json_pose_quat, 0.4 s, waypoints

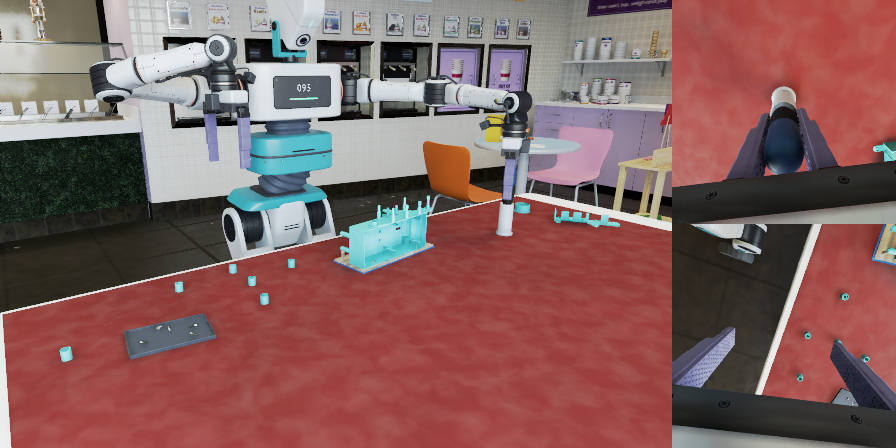R 331 -331 259, 0 0 -100, 98 18 0, 128. L 614 406 123, 0 0 -100, -50 87 0, 35. Base. Camera 1460 -788 462, -79 54 -30, 57 82 -1
{"right": {"position": [0.331, -0.331, 0.259], "rotation": [0.002, 0.641, 0.768, -0.002], "gripper": 0.128}, "left": {"position": [0.614, 0.406, 0.123], "rotation": [0.001, -0.259, 0.966, 0.001], "gripper": 0.035}, "base": [0.000, 0.000, 0.000]}

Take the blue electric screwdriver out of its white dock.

{"left": {"position": [0.614, 0.406, 0.153], "rotation": [0.001, -0.259, 0.966, -0.001], "gripper": 0.025}}
